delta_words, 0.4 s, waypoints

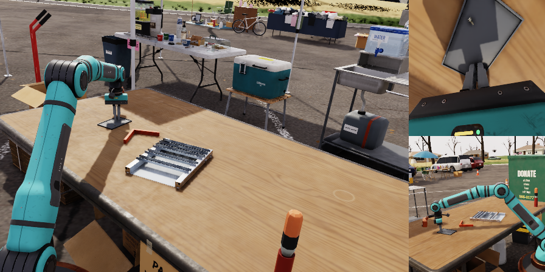R -403 643 1644, 3 100 -7, -97 1 -23, 6. Base. Camera 659, 3 40 92, 100 -8 0

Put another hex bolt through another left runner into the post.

R right 7 near 7 close 6 B500500500
